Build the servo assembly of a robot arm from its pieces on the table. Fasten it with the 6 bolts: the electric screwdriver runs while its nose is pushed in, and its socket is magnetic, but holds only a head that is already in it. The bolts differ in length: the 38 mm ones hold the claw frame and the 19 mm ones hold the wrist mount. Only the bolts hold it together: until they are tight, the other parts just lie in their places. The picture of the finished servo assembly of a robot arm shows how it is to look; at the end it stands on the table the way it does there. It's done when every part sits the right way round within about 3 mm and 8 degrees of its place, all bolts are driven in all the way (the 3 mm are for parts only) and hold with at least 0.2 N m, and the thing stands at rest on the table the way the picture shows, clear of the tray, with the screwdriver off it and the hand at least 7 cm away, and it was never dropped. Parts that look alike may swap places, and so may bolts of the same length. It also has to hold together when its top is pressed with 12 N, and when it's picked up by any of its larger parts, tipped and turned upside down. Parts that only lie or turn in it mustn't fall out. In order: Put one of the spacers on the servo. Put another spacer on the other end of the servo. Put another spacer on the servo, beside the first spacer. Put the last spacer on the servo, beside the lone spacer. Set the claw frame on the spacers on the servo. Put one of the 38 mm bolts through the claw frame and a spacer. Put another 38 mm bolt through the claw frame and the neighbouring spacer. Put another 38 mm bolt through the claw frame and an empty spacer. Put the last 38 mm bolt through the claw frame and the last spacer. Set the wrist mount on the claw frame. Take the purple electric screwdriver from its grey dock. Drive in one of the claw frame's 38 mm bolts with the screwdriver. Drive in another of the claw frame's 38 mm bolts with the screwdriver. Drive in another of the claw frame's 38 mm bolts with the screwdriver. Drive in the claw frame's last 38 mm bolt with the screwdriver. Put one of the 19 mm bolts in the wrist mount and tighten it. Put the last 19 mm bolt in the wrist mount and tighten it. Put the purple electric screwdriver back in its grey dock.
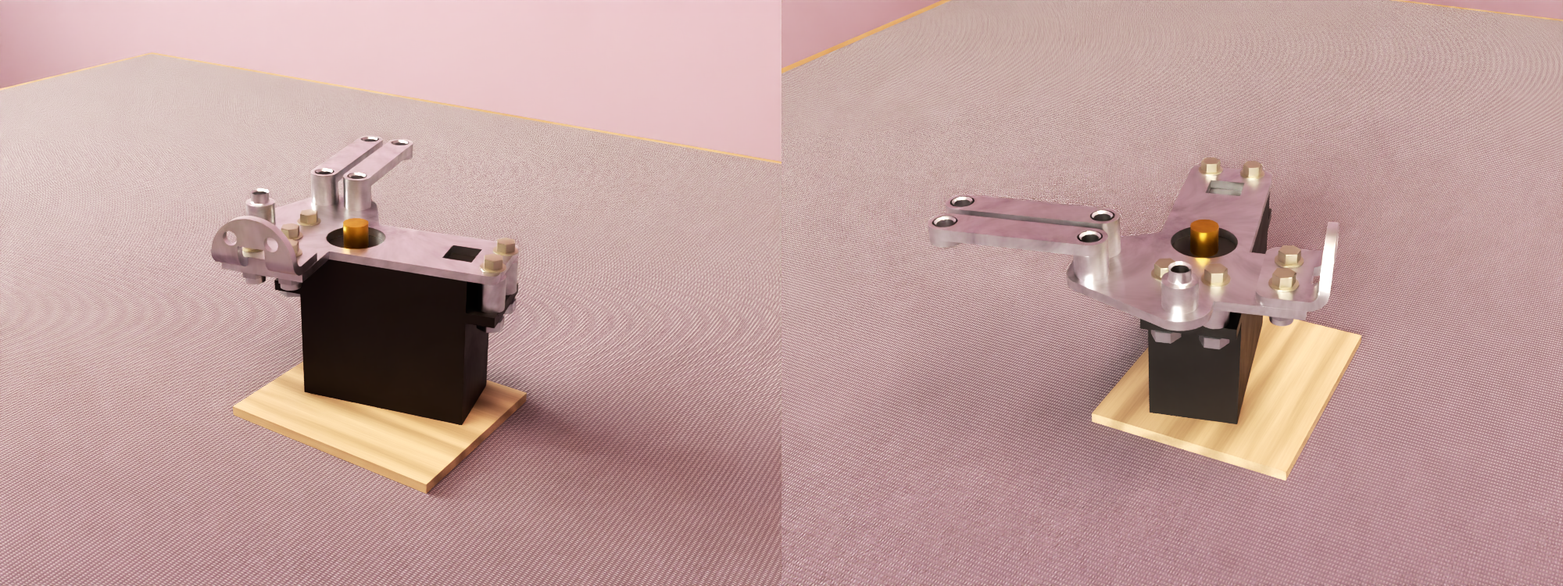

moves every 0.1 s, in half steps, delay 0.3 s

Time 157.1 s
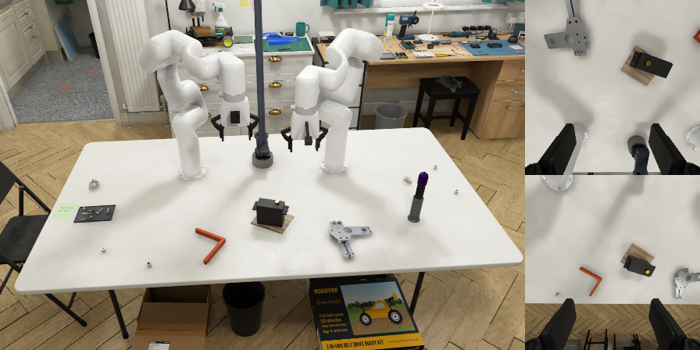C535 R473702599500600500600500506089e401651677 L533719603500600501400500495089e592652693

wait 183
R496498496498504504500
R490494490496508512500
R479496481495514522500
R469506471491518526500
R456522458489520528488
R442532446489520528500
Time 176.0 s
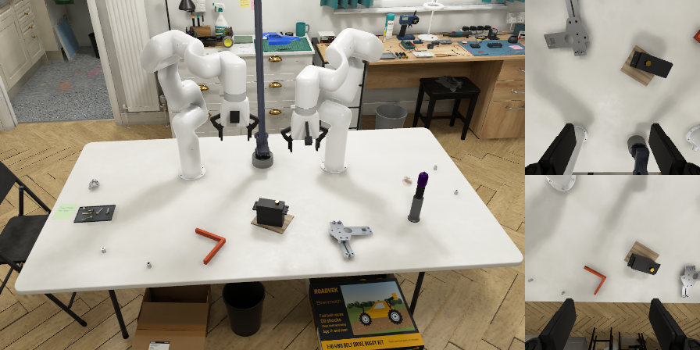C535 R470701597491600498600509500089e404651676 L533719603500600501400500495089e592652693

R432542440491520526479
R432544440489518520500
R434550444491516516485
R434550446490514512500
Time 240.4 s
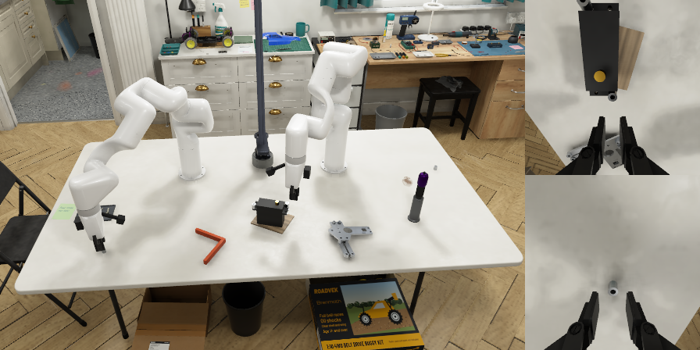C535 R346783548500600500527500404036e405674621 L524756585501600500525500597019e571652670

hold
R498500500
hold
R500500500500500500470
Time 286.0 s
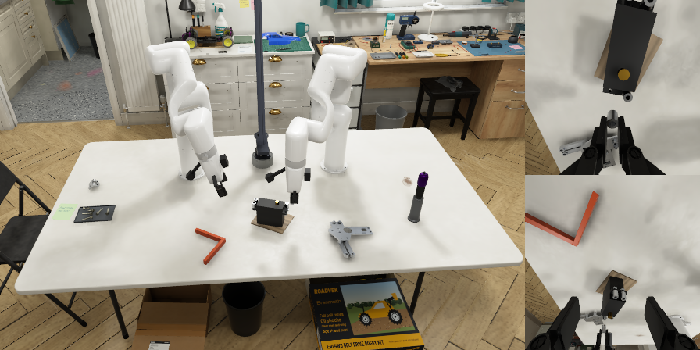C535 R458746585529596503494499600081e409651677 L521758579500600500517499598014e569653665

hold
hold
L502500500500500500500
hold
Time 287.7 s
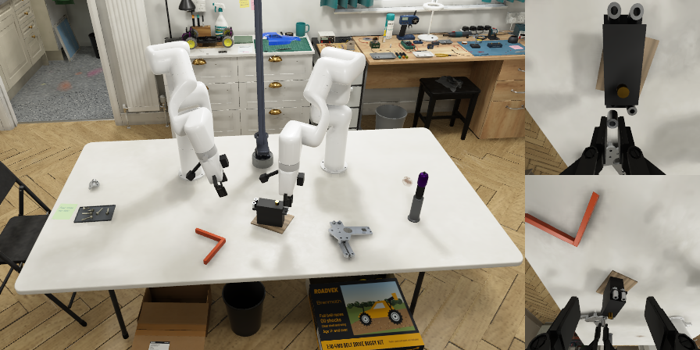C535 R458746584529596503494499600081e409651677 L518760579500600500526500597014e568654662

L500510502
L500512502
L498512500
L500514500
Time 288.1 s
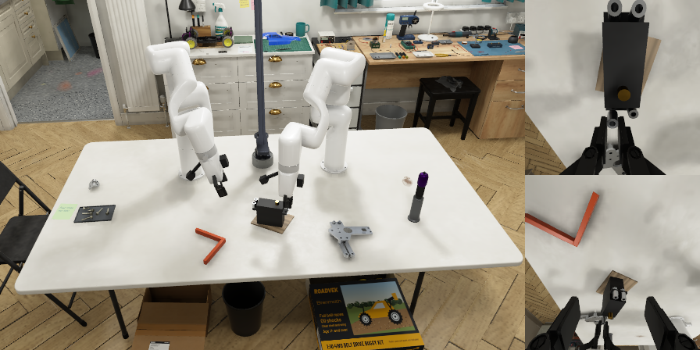C535 R458746584529596503494499600081e409651677 L518762579500600499526500597014e568655661

L500512500
L500512500
L500510498
L500506500
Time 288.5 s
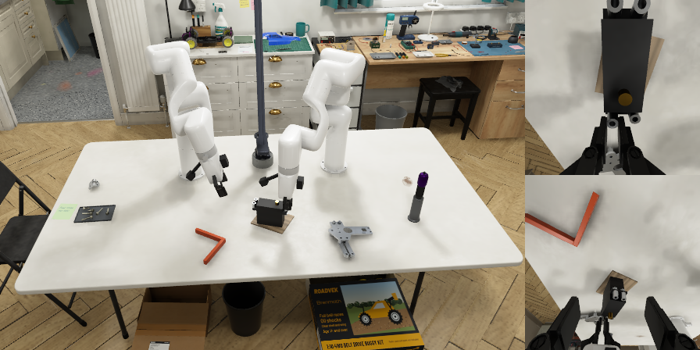C535 R458746584529596503494499600081e409651677 L518765579501600500526500597014e567655660

L500504500
hold
L500502500
L500504500
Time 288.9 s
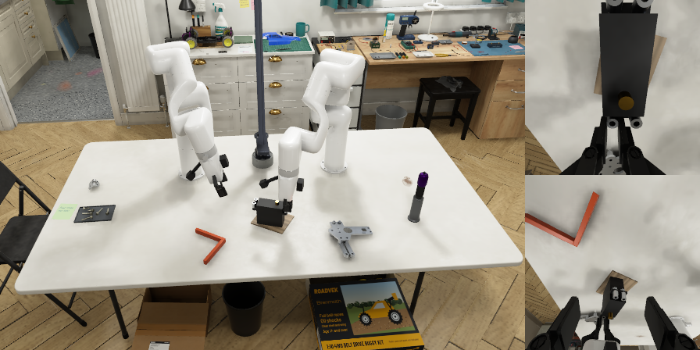C535 R458746584529596503494499600081e409651677 L518766579500600499526501597014e567655659

L500506500
L500500500
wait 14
L502500500
hold
hold
hold
hold
hold
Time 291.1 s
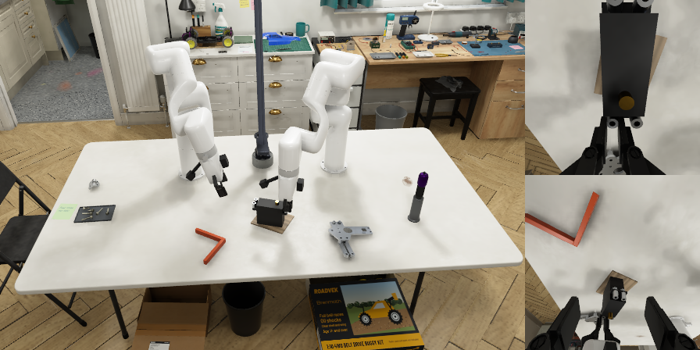C535 R458746584529596503494499600081e409651677 L518766579501600499526500597014e567655659

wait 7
L500500500500500500514
L500500500500500500505
hold
hold
hold
hold
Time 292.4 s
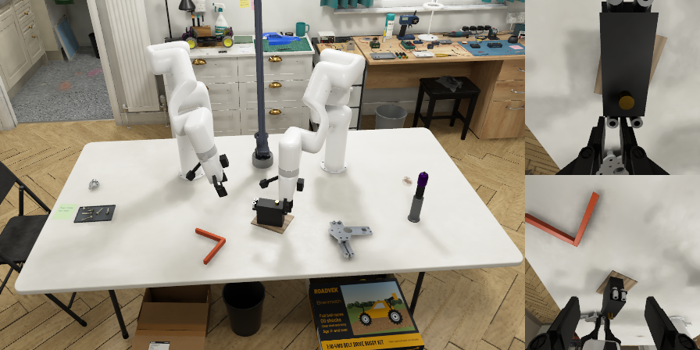C535 R458746584529596503494499600081e409651677 L518766579501600499526500597019e567655659

L502494500500500500506
L506482500
L506476502500500500523
L504478508
L503486516502500500528
L501486516500500500500
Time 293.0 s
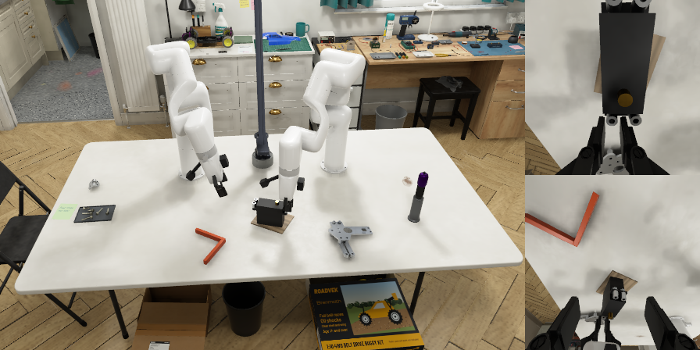C535 R458746584529596503494499600081e409651677 L518764579500600499526501597027e568655661

L501492514
hold
hold
hold
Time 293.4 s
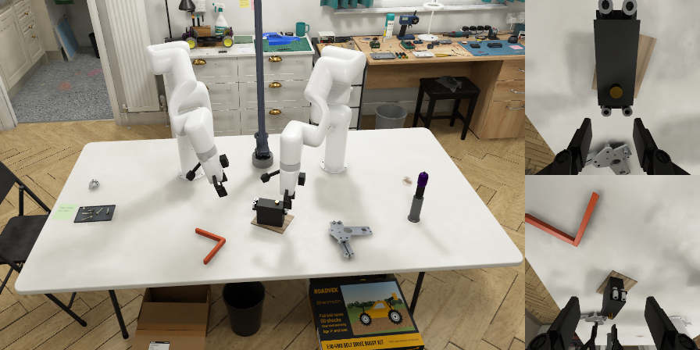C535 R458746584529596503494499600081e409651677 L519760582500600499526501597059e569653665

hold
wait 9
L500506500
L500518498
L502526498
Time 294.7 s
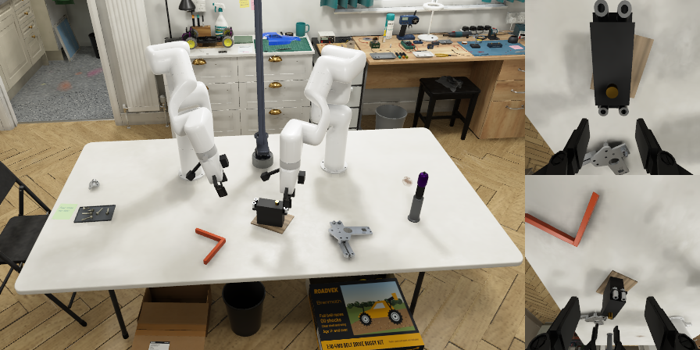C535 R458746584529596503494499600081e409651677 L519760582501600500526500597060e569653665

L502526498500502500500
L500522498
L500524502
L498516502
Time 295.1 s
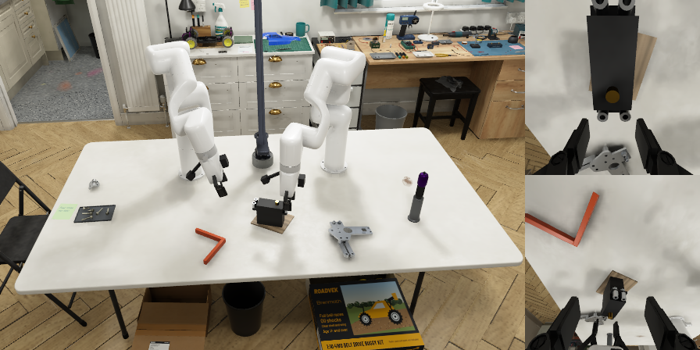C535 R458746584529596503494499600081e409651677 L519764582501600500526500596060e568654662

L498506502
L500500500500500500500
hold
hold
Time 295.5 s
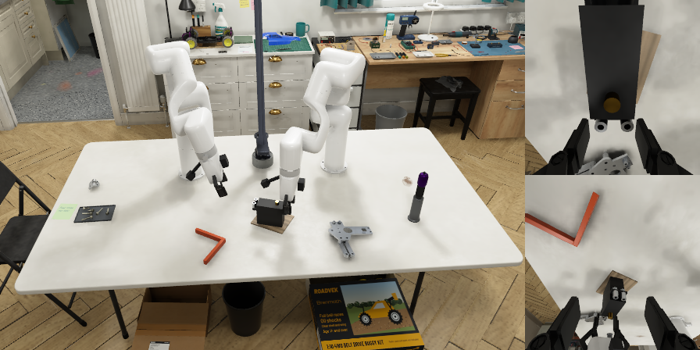C535 R458746584529596503494499600081e409651677 L519768582501600500527500596060e567655661

L500500500
hold
hold
hold
hold
L500500500500500500493
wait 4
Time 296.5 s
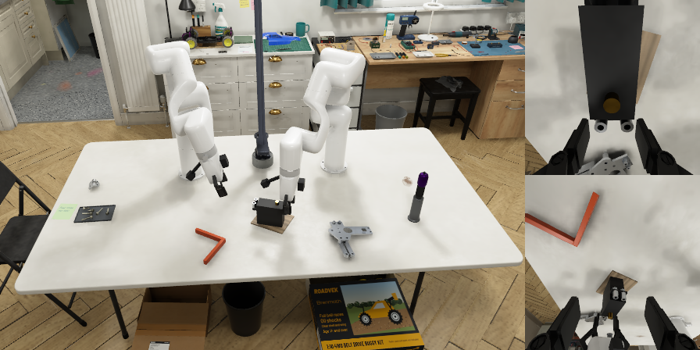C535 R458746584529596503494499600081e409651677 L519768582501600500526500596059e567655661

hold
L500500500500500500493
hold
hold
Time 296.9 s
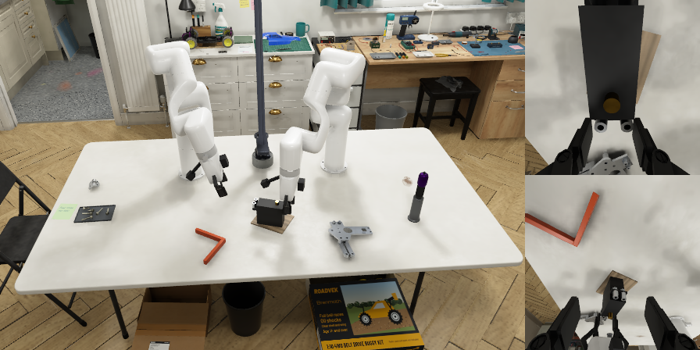C535 R458746584529596503494499600081e409651677 L519768582501600500526500596053e567655661

hold
L500500500500500500495
hold
hold
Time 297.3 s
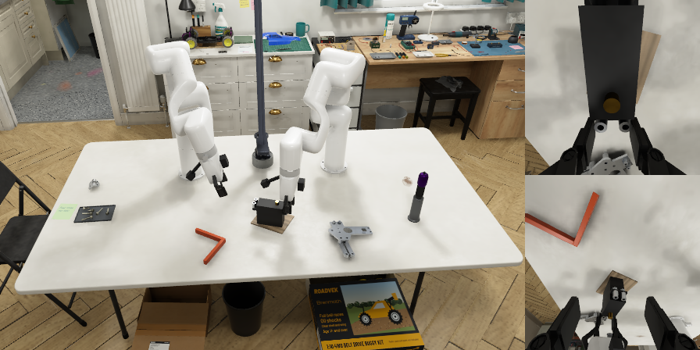C535 R458746584529596503494499600081e409651677 L519768582501600500526500596046e567655661

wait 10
L500500500500500500506
hold
hold
hold
L500498500
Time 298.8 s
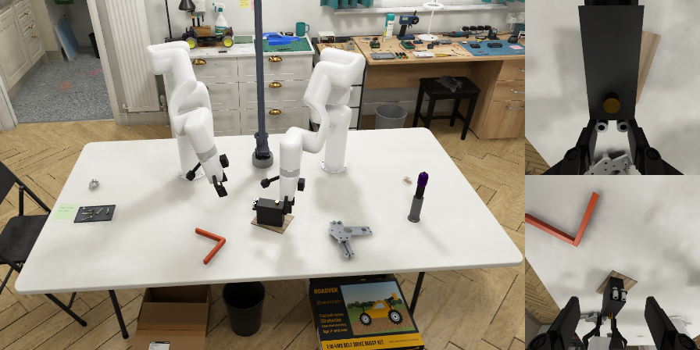C535 R458746584529596503494499600081e409651677 L519768582501600500526500596041e567655661

L502492498
L506480498
L510468498
L512462498
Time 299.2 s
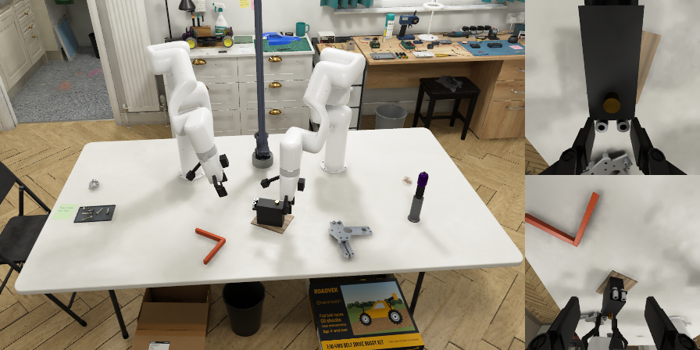C535 R458746584529596503494499600081e409651677 L519768582501600500526500596047e567655661

L512462496
L512466496
L508478498
hold
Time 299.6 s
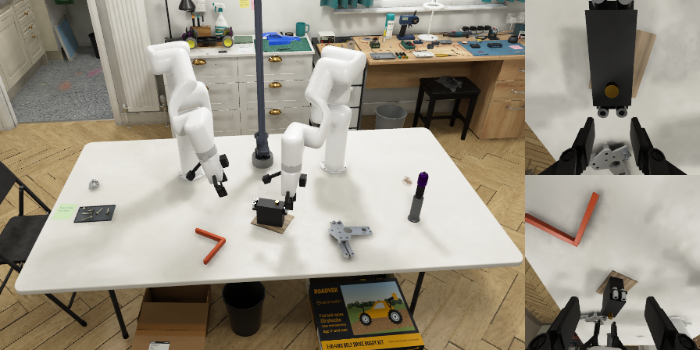C535 R458746584529596503494499600081e409651677 L521761582501600500527500596047e569653665

hold
hold
hold
hold
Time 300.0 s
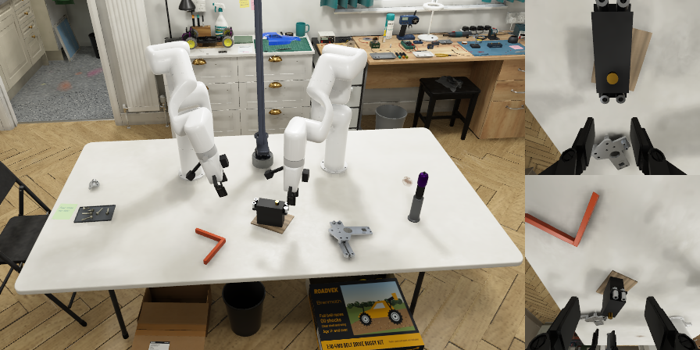C535 R458746584529596503494499600081e409651677 L522757581501600500526500596047e570653666

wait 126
L504496500500498500500
L518484497498492502500
L538474493496488504505
L566480488494484504500
L588496485496482504510
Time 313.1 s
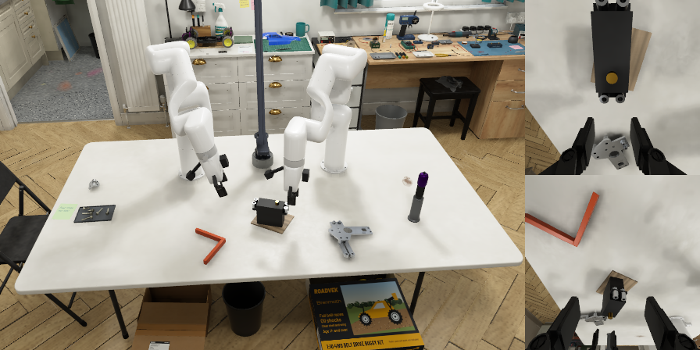C535 R458746584529596503494499600081e409651677 L524756581500600500524500597047e570653667

L601512480496482506500
L599518480496486506505
L597526480496486504500
L597530478496486504503
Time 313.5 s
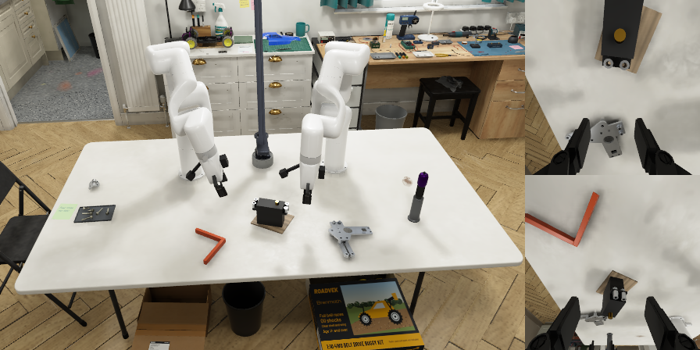C535 R458746584529596503494499600081e409651677 L541754578497600496512505599057e574651673

L593536481496486504500
L593540483496484504500
L589546483496484506500
L582550485496484506500
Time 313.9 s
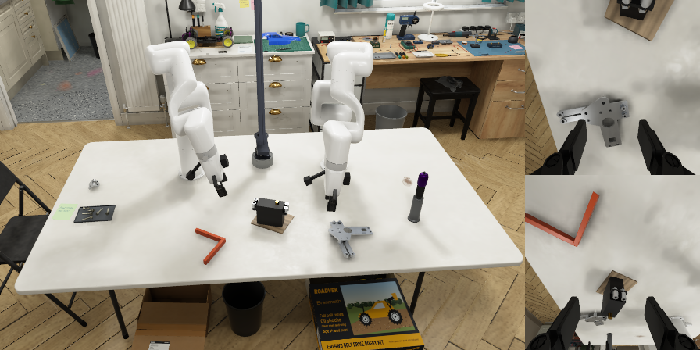C535 R458746584529596503494499600081e409651677 L564762573494600492500508600065e576651671

L558552492496486504500
L536544495496488502500
L516526497
L504508498498498500500
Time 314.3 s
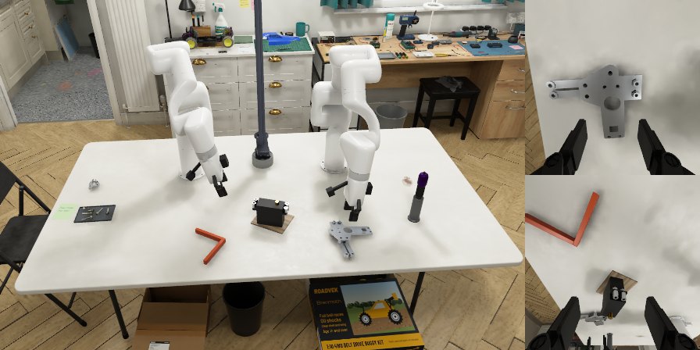C535 R458746584529596503494499600081e409651678 L579772570491599489488510599065e578653663

L498500500
hold
hold
hold
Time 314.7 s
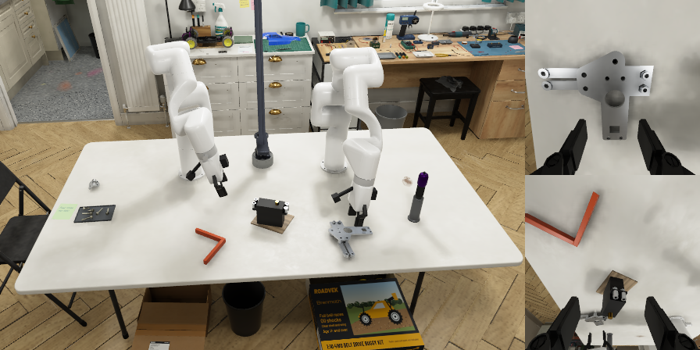C535 R458746584529596503494499600081e409651677 L581775570491599488486510599065e578654661

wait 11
L500506500
L500522498
L500538498
L500542500498498500500
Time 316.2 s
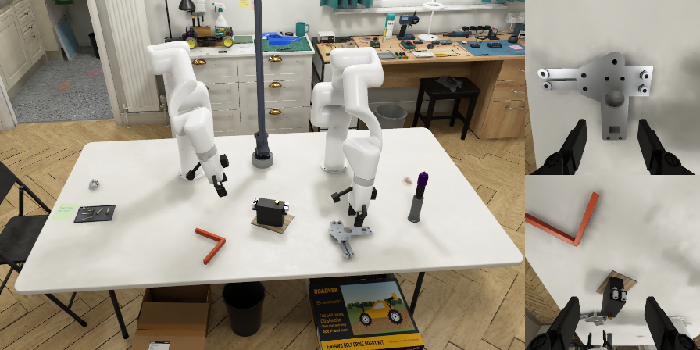C535 R458746584529596503494499600081e409651677 L580775570491599488487511599065e578654661

L500538500
L498534500
L500528498
L500518498
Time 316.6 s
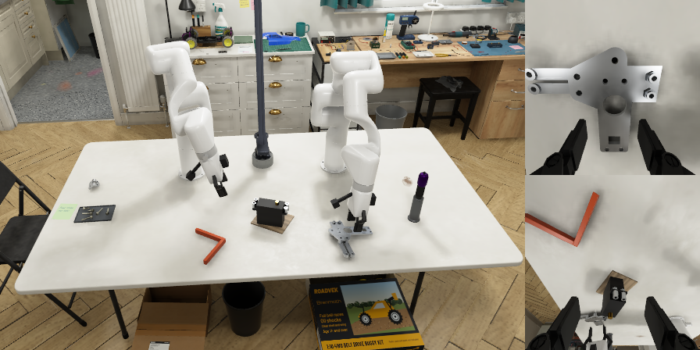C535 R458746584529596503494499600081e409651677 L580783570491599488486511598065e578656655

hold
L500502500
L500500500500500500472
hold
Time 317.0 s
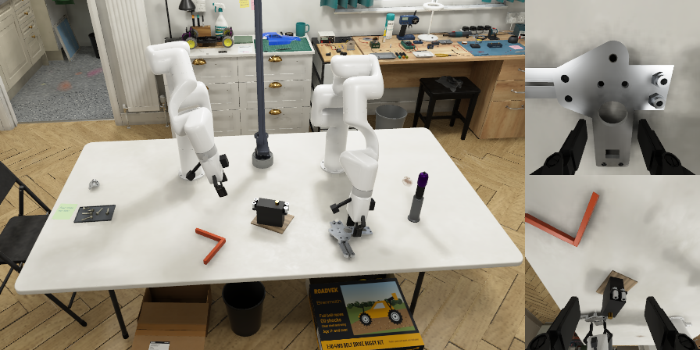C535 R458746584529596503494499600081e409651677 L580787569491599487486511598065e578658652

L500500500
hold
hold
hold
hold
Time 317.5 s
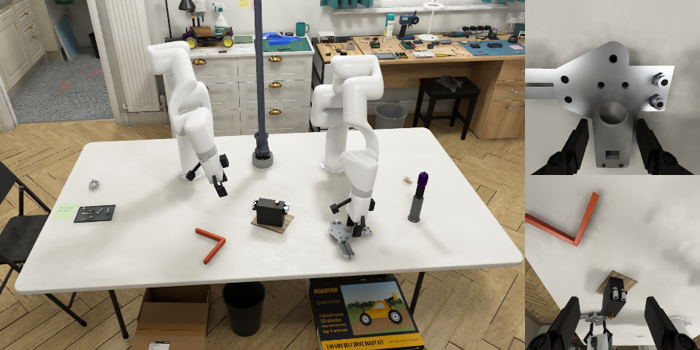C535 R458746584529596503494499600081e409651677 L580787569491599487486511598049e578658652

hold
hold
hold
hold
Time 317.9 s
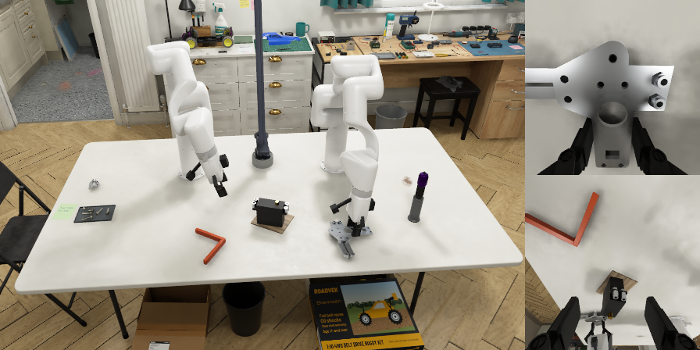C535 R458746584529596503494499600081e409651677 L580787569491599487486511598049e578658652

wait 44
R502494500498492496500 L500486500
R506484502494482492500 L500466502
R508480502490474488500 L498452498500492508500
R512480502490468486503 L496450498501482518500
R514484501490466486503 L494458500503476526500
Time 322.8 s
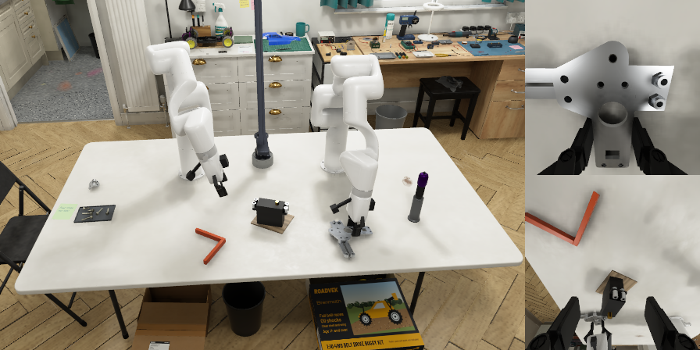C535 R458745584531595503490500599081e408651678 L580786570491599488486511598048e578656654

R520482497487466484497 L492462500503476528500
R518484497485468485500 L490468504505476528500
R518484499483468485492 L488466504505474528500
R522484501483468485500 L488464506507474530500
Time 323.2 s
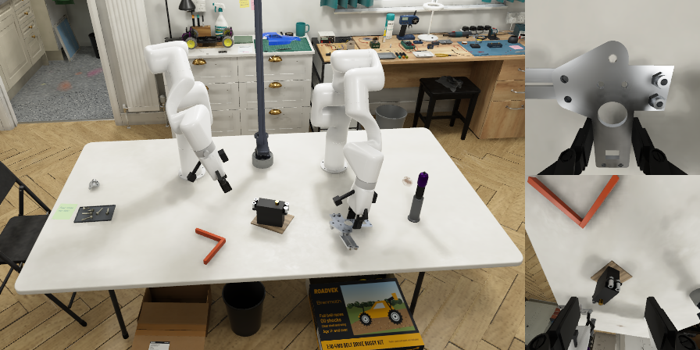C535 R461741585539592503467511594084e407651679 L579776570480597487472507596048e579654660

R524486499486470487495 L488466510509476530500
R528484499484470487500 L490464512511478528500
R528484499481470485500 L488464510511478528500
R530486501481470485500 L486462510513478530500
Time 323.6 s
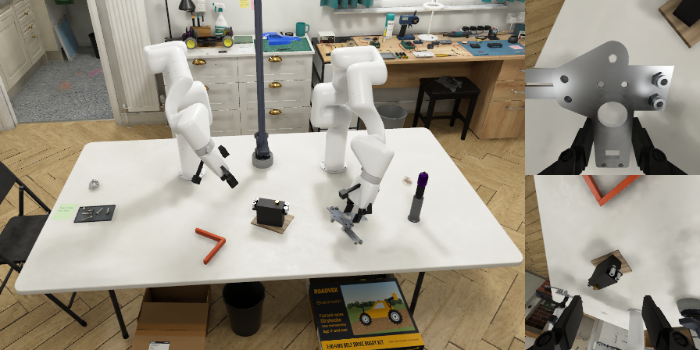C535 R466737584550587504446527580074e406651679 L576768571461591486452493587048e581653664

R530488501481470485495 L486462508513478530500
R530490501479472485500 L482460509513480528500
R530490499477472485500 L482460511515480527500
R532488501477472485500 L480458511517480529500
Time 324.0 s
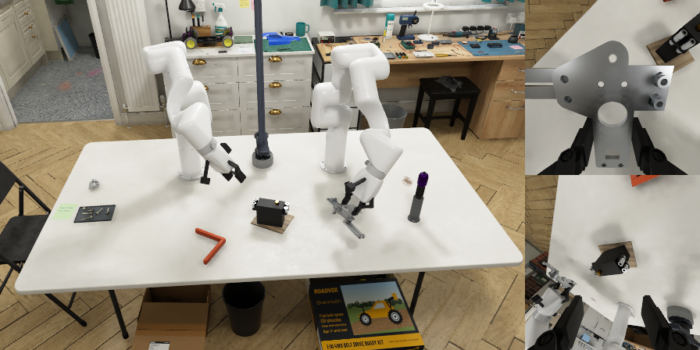C535 R471735584557582504435542564072e405651677 L574761573447584486443477579048e581652667

R530486501477474485496 L480458511517482529500
R532486499477474483500 L478458513519482529500
R534488499477474483500 L481456515519482527500
R536492501475476485500 L479456515519486527500
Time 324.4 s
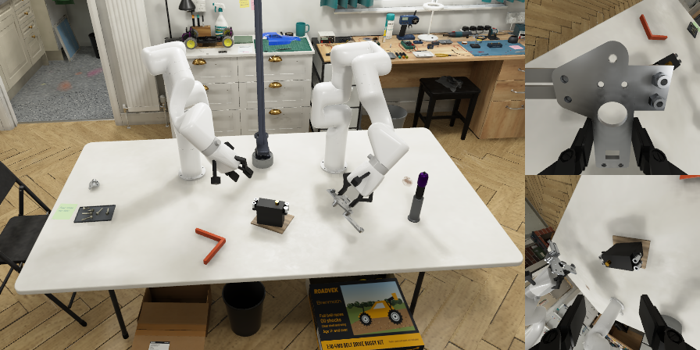C535 R478732584565576504429558541067e405651676 L570753575433573486438456565048e582652670

R538492501473476485500 L479458515519486529500
R536494503473476485500 L478458513521486529500
R536492501473476483503 L480456513523486529500
R538490499473478483500 L480456513523490529500
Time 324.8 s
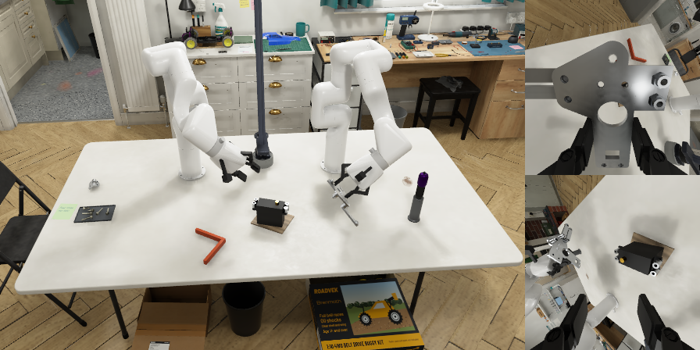C535 R486730583573569504432571516065e407651674 L565743578421560487442436550048e582651673

R540492503473478485500 L480460513523490529500
R540492503471480485497 L480462513523492527500
R536494501471482485500 L480462513523492527500
R536496501469480483500 L480458513525492529500
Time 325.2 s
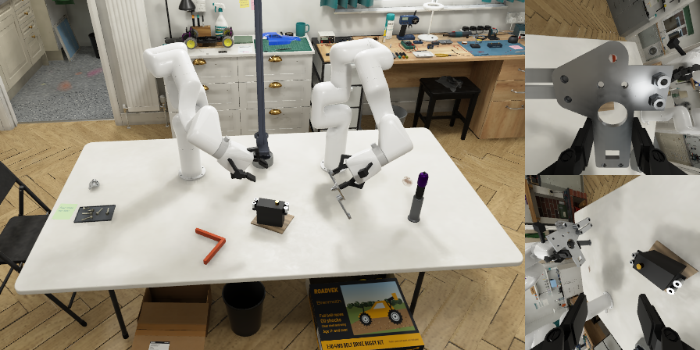C535 R494728583579561505440579489068e409651671 L561734581412545488454417532048e582651674

R534492499469482483500 L478460513525494527500
R532496499469484485500 L480462513525496527500
R532494503471484485500 L480466511525498527500
R534496503469484483500 L480470509527498527500
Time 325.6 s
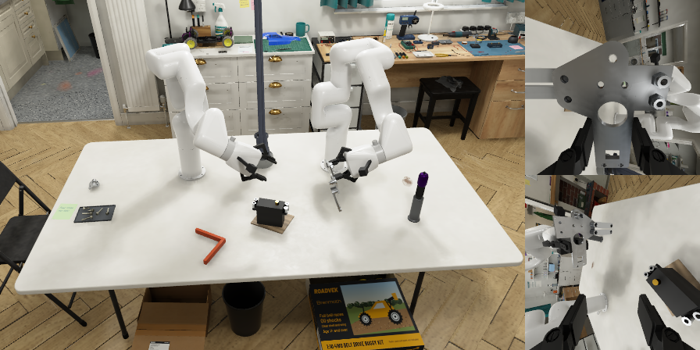C535 R502727583585552505453580463062e412651669 L556726584405529489470405513048e582651675

R534498503469484483500 L480472509527500527500
R532498503467486483500 L482474509527500529500
R528498501467486485500 L484474509525502527500
R526498501467488485500 L486476507525502527500
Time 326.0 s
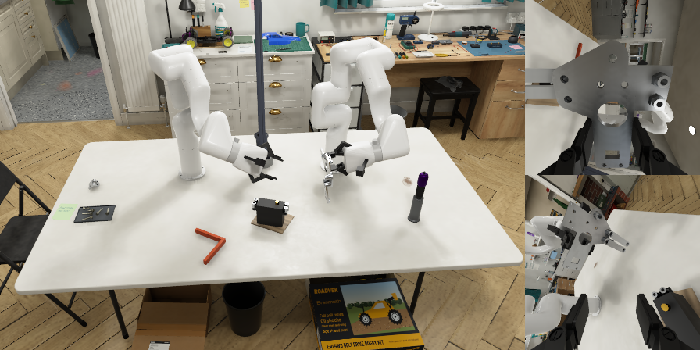C535 R510726584591542505470573438062e416651666 L552718586401510491491401490048e583651673

R526500501467488483500 L486480507527504527500
R524502501469490485500 L486482507527506527500
R522504501474492487500 L486484505525508527500
R516500499484496491500 L486486505523506523500
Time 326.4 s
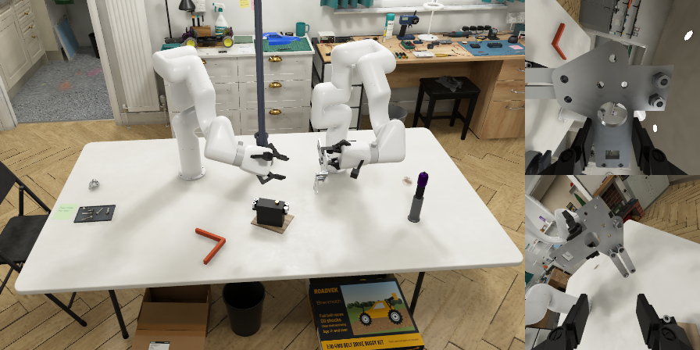C535 R516725584594533505483560422062e419651663 L549714587400494492508404473048e584652670

L486490505521506519500
L492492500510504514500
L496500500504502506500
hold
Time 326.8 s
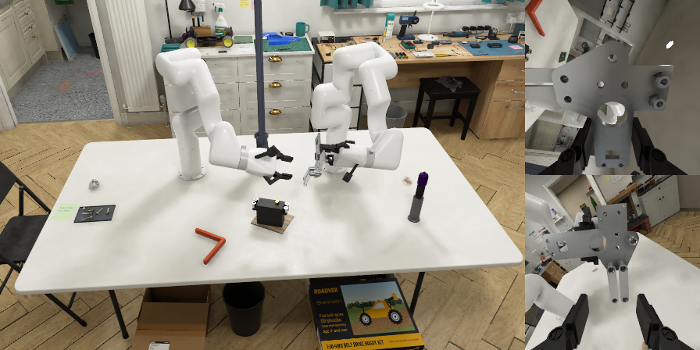C535 R520726584596527505491548413062e422652661 L546711588403478494522414455048e585653665

hold
hold
hold
hold
